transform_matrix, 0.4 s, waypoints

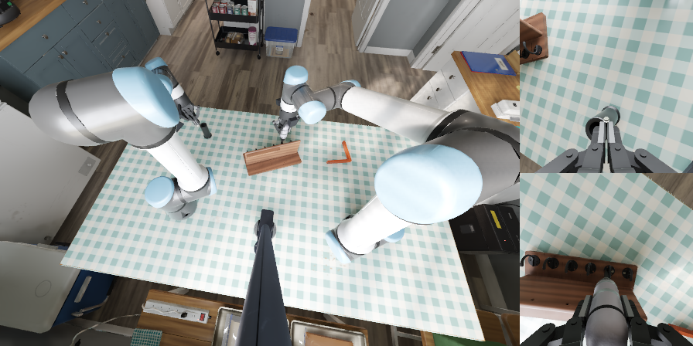R 454 -30 177, 1 1 -100, 52 -85 0, 35. L 474 433 135, -14 -31 -94, -28 92 -27, 2. Camera -100 9 842, 42 6 -91, 15 -99 0
right matrix: 0.851 0.525 0.014 0.454 0.525 -0.851 0.006 -0.030 0.015 0.002 -1.000 0.177; gripper: 0.035
left matrix: -0.949 -0.282 -0.144 0.474 -0.226 0.922 -0.314 0.433 0.222 -0.265 -0.938 0.135; gripper: 0.002

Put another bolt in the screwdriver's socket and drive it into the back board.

right matrix: 0.851 0.524 0.013 0.454 0.524 -0.851 0.008 -0.030 0.016 0.000 -1.000 0.173; gripper: 0.026
left matrix: -0.833 -0.493 -0.252 0.454 -0.334 0.810 -0.481 0.334 0.441 -0.317 -0.840 0.157; gripper: 0.000
